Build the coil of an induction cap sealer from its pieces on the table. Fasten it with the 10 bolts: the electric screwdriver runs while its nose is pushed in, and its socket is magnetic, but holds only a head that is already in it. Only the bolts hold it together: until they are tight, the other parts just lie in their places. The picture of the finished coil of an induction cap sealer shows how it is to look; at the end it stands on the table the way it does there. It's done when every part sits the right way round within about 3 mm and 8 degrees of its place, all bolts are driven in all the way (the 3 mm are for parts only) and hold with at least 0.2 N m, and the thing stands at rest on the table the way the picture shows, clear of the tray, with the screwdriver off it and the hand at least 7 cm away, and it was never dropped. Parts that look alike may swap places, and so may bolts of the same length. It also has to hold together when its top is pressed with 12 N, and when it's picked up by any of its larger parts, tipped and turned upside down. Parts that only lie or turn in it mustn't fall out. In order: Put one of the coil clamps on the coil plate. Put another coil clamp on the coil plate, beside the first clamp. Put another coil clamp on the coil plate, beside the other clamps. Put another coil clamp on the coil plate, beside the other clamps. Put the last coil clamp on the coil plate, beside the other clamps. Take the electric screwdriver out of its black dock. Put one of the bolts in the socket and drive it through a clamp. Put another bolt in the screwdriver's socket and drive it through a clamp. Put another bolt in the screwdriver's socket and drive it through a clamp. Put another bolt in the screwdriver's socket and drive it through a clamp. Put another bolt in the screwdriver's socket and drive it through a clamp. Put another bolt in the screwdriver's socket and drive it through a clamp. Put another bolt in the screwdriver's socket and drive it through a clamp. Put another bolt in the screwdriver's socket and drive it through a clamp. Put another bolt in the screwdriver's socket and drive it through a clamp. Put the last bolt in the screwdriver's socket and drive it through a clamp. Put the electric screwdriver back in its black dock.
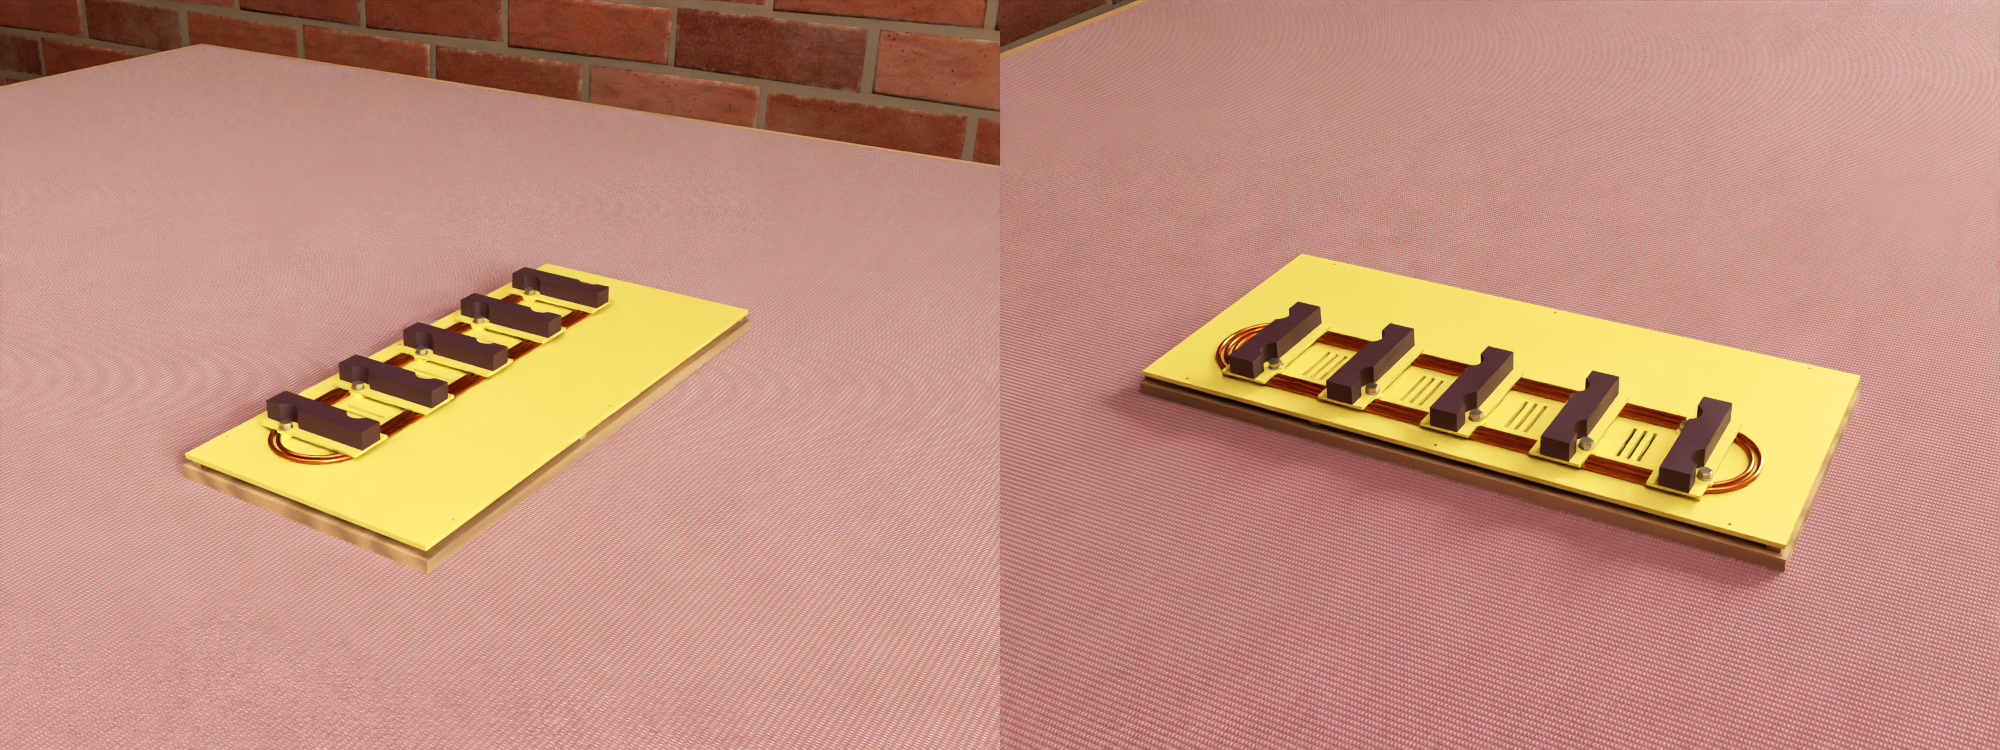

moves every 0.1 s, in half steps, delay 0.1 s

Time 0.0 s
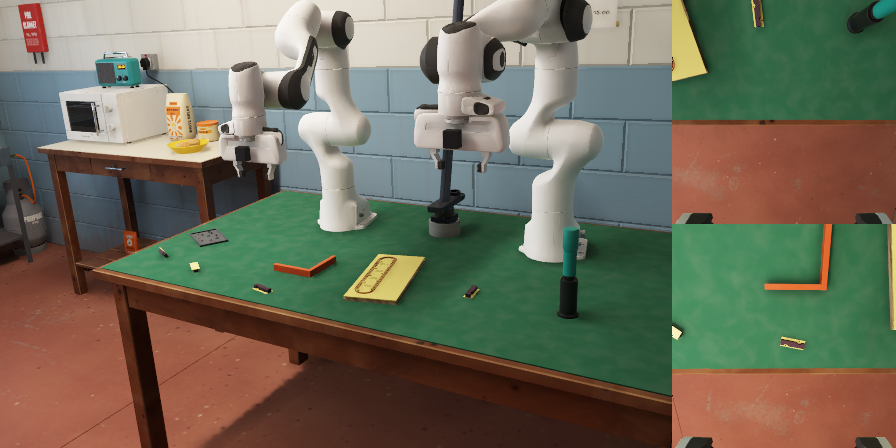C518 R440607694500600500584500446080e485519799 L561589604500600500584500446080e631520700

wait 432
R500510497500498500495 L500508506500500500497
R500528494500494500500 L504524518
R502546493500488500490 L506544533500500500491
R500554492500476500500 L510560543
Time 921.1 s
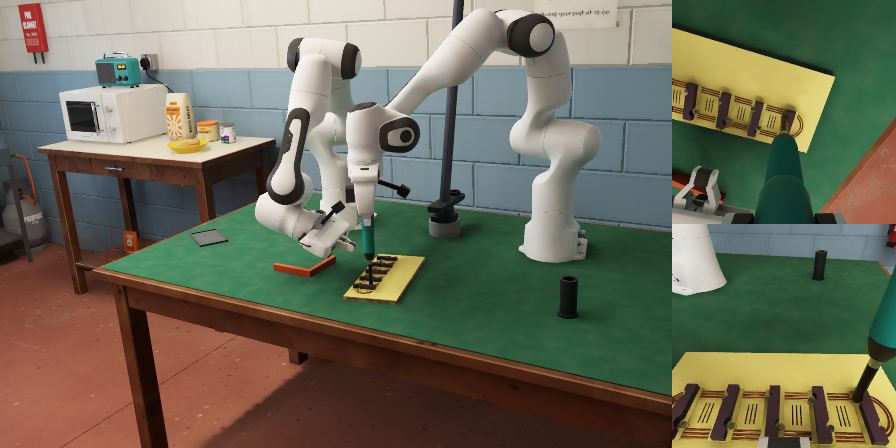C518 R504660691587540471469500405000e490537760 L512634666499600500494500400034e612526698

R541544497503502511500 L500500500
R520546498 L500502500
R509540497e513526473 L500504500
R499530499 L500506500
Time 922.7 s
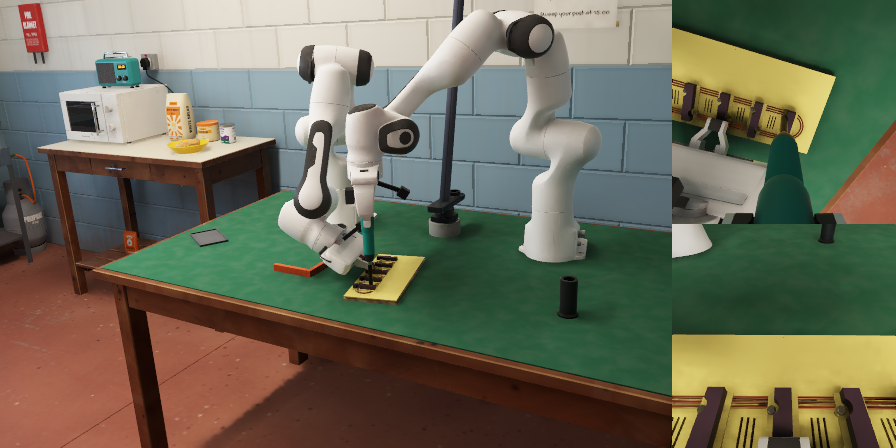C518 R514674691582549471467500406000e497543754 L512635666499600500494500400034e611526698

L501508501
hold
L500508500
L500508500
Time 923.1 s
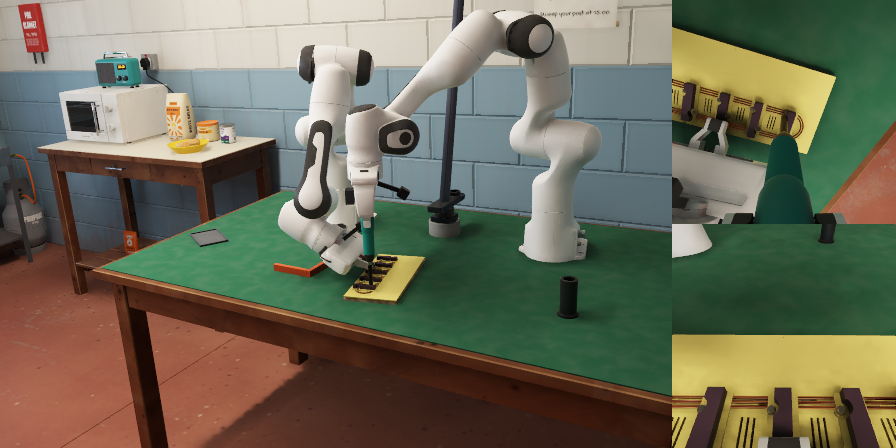C518 R514674691582549471467500406000e497543754 L512635666499600500494500400034e611526698

hold
hold
hold
hold
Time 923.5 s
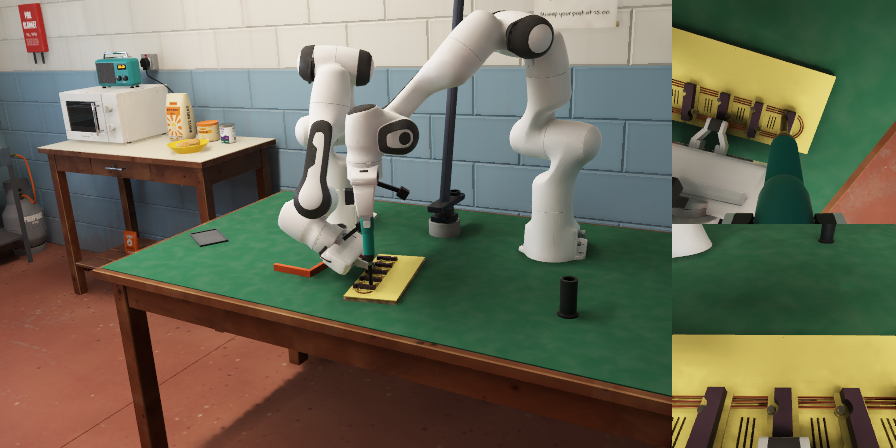C518 R514674691582549471467500406000e497543754 L511635666499600500494500400034e611526697

hold
hold
L501508499
L501508499
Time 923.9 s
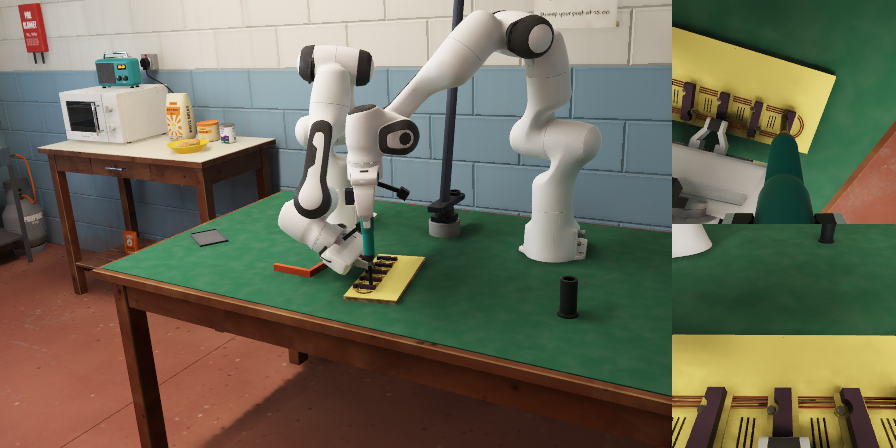C518 R514674691582549471467500406000e497543754 L511635666499600500494500400034e611526697

hold
hold
L501510499
L503510500
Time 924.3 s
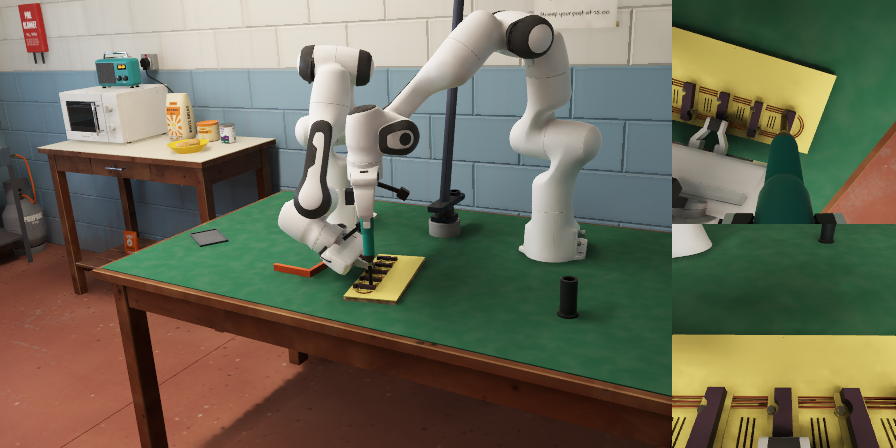C518 R514674691582549471467500406000e497543754 L511635666499600500494500400034e611526697

hold
hold
hold
hold
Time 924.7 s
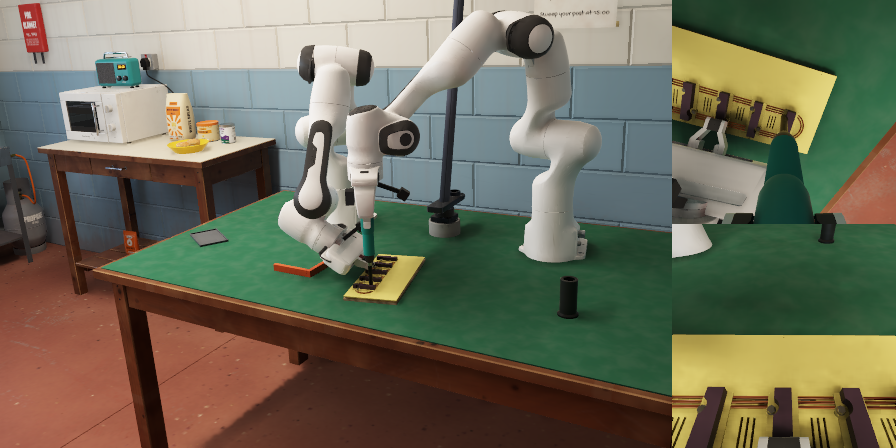C518 R514674691582549471467500406000e497543754 L511636666499600500494500400034e611526697

hold
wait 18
L501504499
L501490499
L503476497
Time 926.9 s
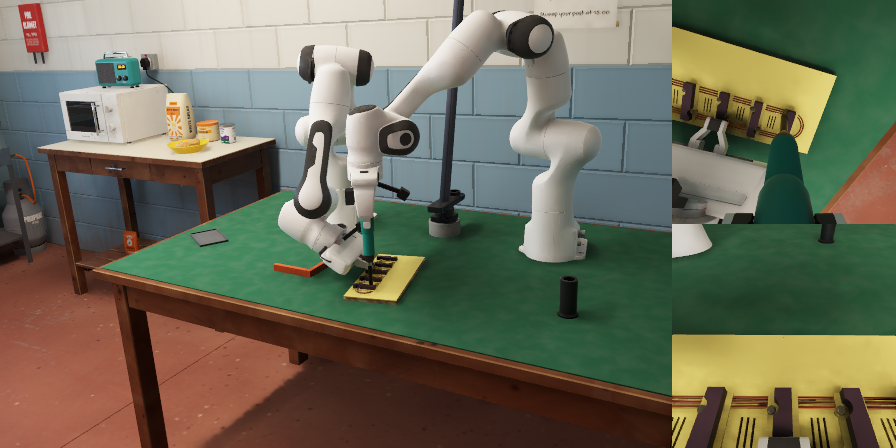C518 R514674691582549471467500406000e497543754 L511635666499600500494500400034e611526697

L510464496
L521458491500498500500
L549468478500492500500
R500498503500500500514 L573478469500486500500
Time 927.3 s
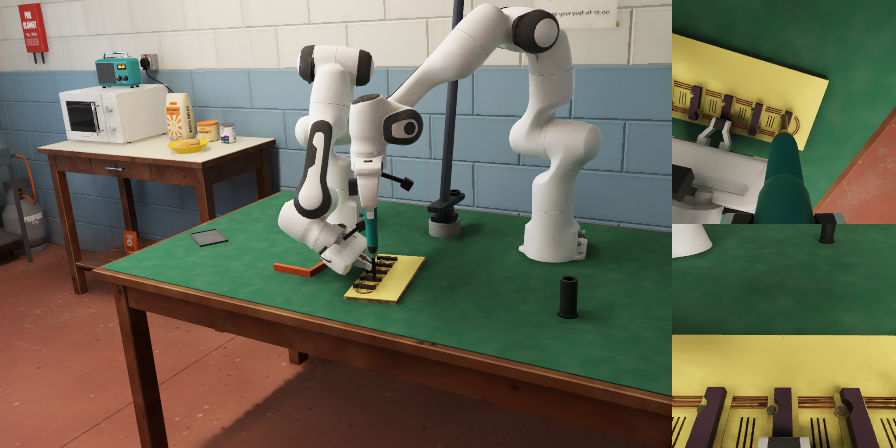C518 R514674691582549471467500406000e497543754 L515628664498600500495500400034e615524700

R499478504500500500506 L583480465500476500500
R491452508500500500509 L580478465500468497500
R471434514 L571480467500464497500
R449432522500500500508 L566484470500462500500
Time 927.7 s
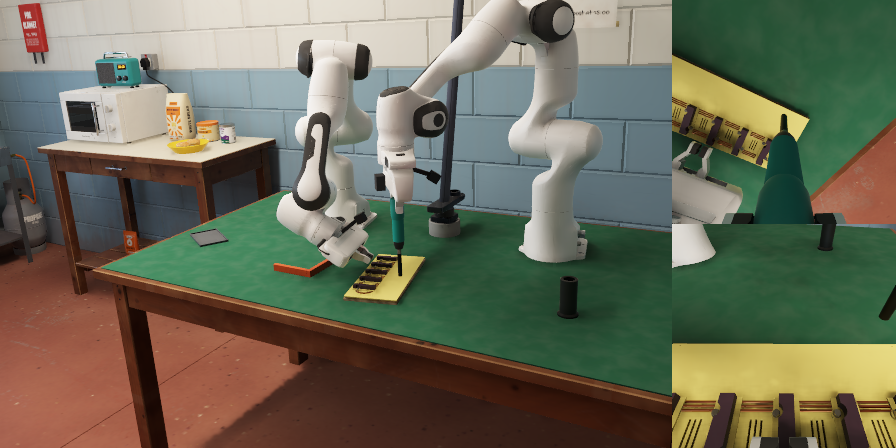C518 R513669692582549471467500406006e496539758 L530625658499600500511500401034e625520708

R429440527 L564486474500462500500
R417450530500498500504 L566484473501464499500
R415452529 L566484476501464499500
R420452527 L566486476500462497500
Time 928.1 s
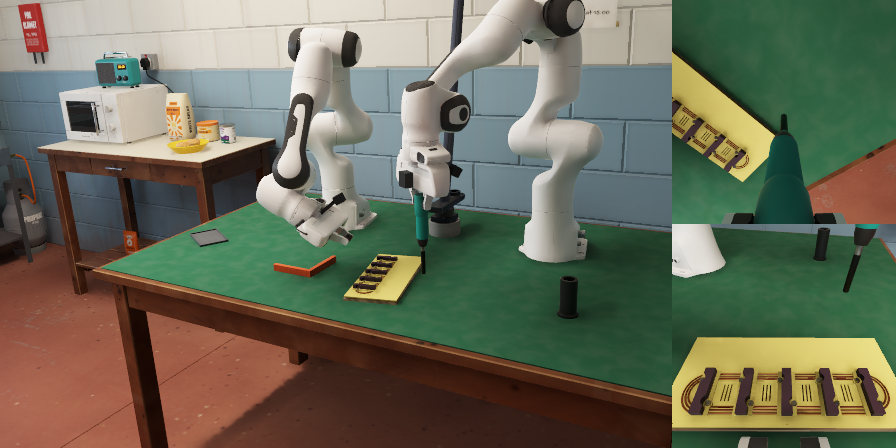C518 R497655698582549471467499406018e489531769 L547621651499600500542501409034e633518714

R437464521 L564486474499464499500
R459478515 L561486471500464500500
R481490507 L561488471500464500500
R493496501500500500505 L563488473500464497500
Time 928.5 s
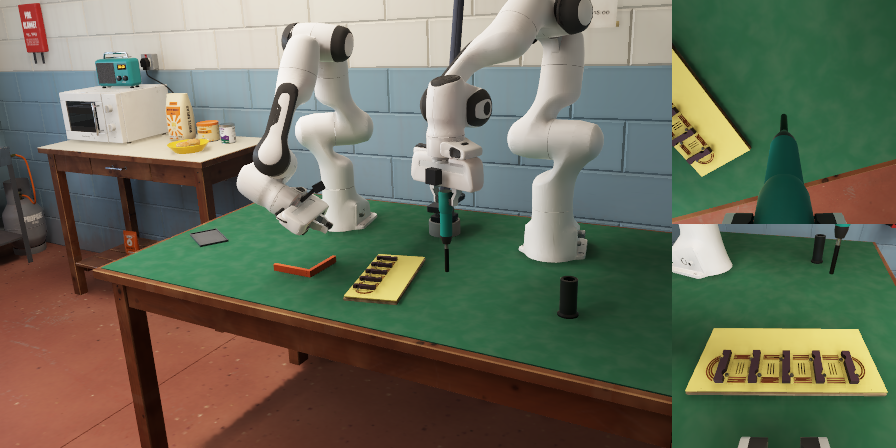C518 R485648702582549471467499406018e484527776 L561619645499600500566501425034e639517720

L561488474500462497500
L561488474500462500500
R500500500501500501497 L561488474500464500500
L560486473500464500500
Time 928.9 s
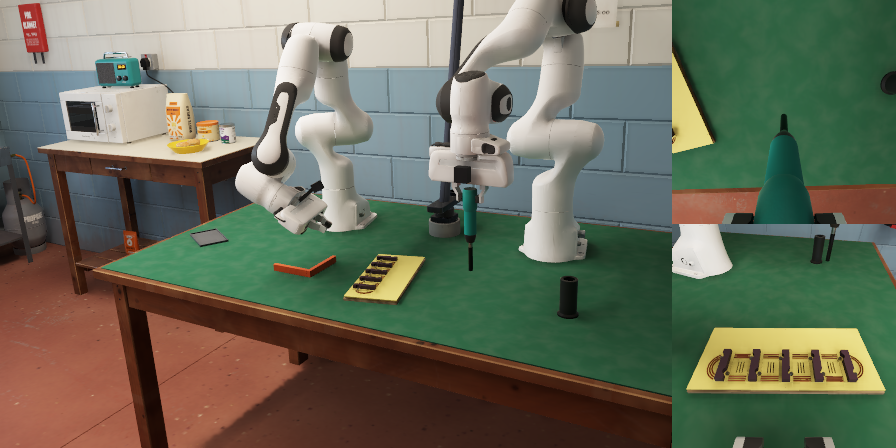C518 R485648702582549471467499406023e484527776 L572617641499600499582500443034e643518725

R500500500500500500500 L560484473500464500500
L559484471500464500500
L561484471499464499500e497504520
L563484473500462497500
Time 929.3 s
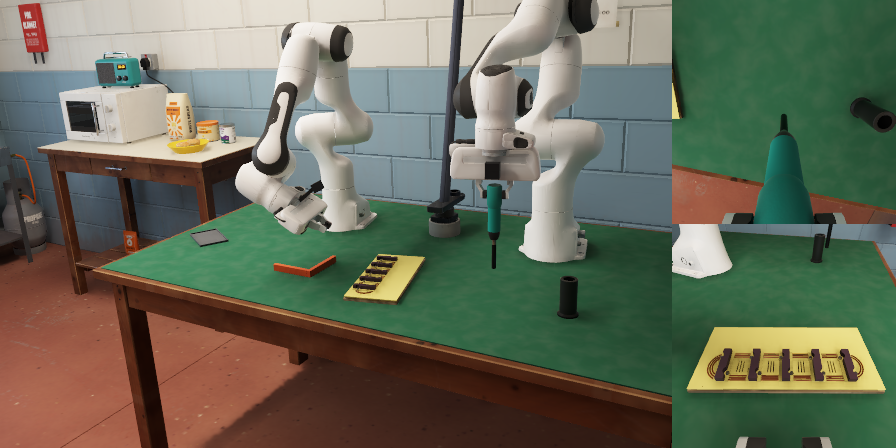C518 R485648702582549471467500406020e484527776 L587614634499600499596501472034e645518729

L560484476500462500500
L561488477500464500500
L564488474500464500500
L571486470500464500500
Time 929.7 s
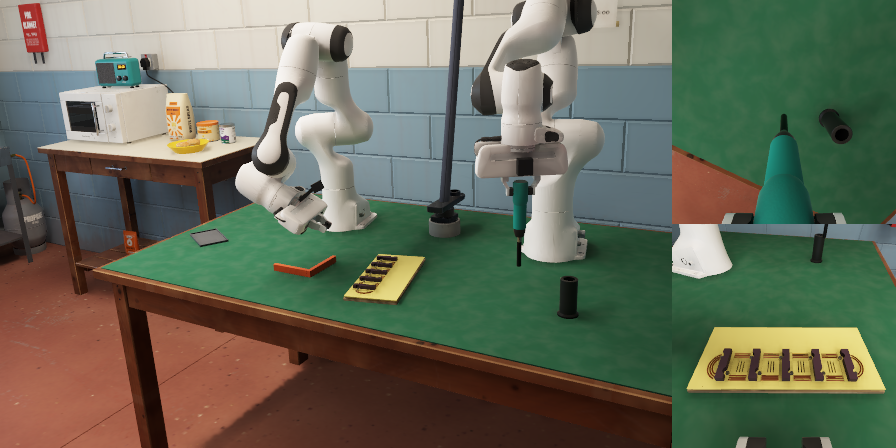C518 R485648702582549471467500406020e484527776 L599611629500600499600500496034e644519733

L584482463500466500500
L591480462499472499500
L578488466499482499500
R501500499 L557500476499492499500
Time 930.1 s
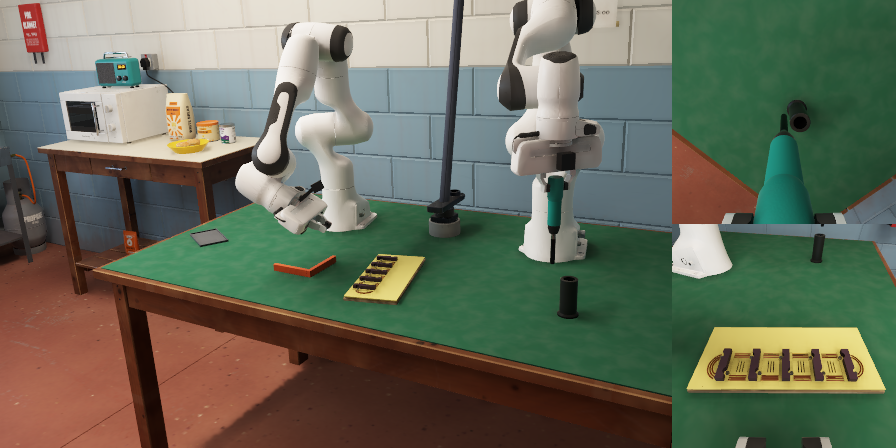C518 R485648702582549471467500406020e484527776 L619608621500600499597501523034e644519733

L530518488
R500500500 L510526496
L501520501501500499500
hold
